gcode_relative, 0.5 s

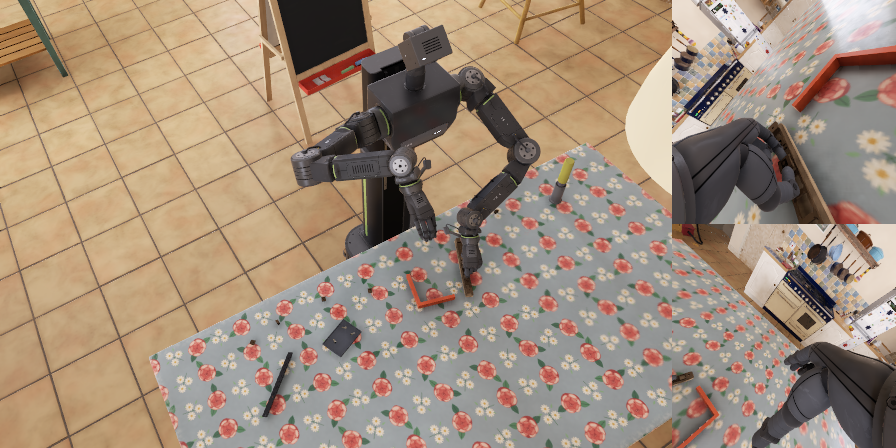R 504 -262 1196, 0 0 -100, 100 0 0, 81, tips 13 -10 103, 18 89 104, 3 89 105, -11 90 102, -24 88 86. L 509 -59 780, 4 -1 -100, -90 44 -5, 5, tips 15 -26 90, 15 -49 91, 5 -38 53, -9 -36 47, -18 -35 43. Base. Camera 1293 -874 2513, -55 24 -80, 47 88 -6

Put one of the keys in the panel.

T2 G91 G1 X0.3 Y0.5 Z-3.9 A0.0 B0.0 C0.0 S0.0
